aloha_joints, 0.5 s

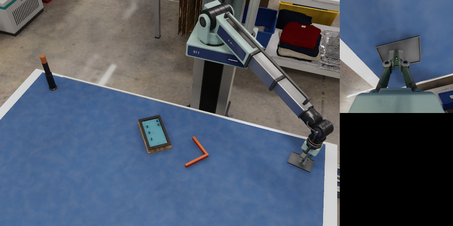R joints -53 78 156 156 -5 -77 -103, 523 593 31, 8 -4 -100, -39 -92 1, 6. Torso joints 685. Base. Camera 1595 255 1390, -63 -21 -75, -32 95 1
[-0.926, 1.366, 0.156, 0.156, -0.089, -1.346, -1.794, 0.07, 0.685, 0.000, 0.000, 0.000]

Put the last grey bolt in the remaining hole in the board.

[-0.864, 1.402, 0.127, 0.127, -0.094, -1.419, -1.336, 0.06, 0.685, 0.000, 0.000, 0.000]
